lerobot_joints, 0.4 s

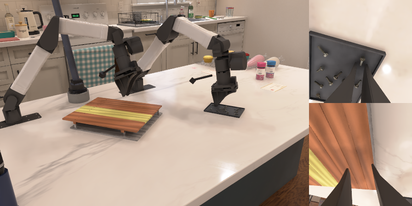R joints 70 39 63 66 114 34, 258 108 837, 45 4 -89, -51 83 -22, 32. L joints -17 42 71 58 92 11, 485 426 776, 15 8 -99, -47 88 0, 12. Camera 1176 -420 1209, -75 55 -37, 60 80 -3
{"right_j1.pos": 70.2, "right_j2.pos": 38.7, "right_j3.pos": 63.5, "right_j4.pos": 65.8, "right_j5.pos": 114.3, "right_j6.pos": 33.5, "right_grip.pos": 43, "left_j1.pos": -17.0, "left_j2.pos": 41.6, "left_j3.pos": 70.7, "left_j4.pos": 57.9, "left_j5.pos": 91.7, "left_j6.pos": 10.9, "left_grip.pos": 16}

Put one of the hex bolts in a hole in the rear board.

{"right_j1.pos": 70.2, "right_j2.pos": 38.7, "right_j3.pos": 63.5, "right_j4.pos": 65.8, "right_j5.pos": 114.3, "right_j6.pos": 33.5, "right_grip.pos": 43, "left_j1.pos": -17.0, "left_j2.pos": 41.6, "left_j3.pos": 70.7, "left_j4.pos": 57.9, "left_j5.pos": 91.7, "left_j6.pos": 10.9, "left_grip.pos": 8}
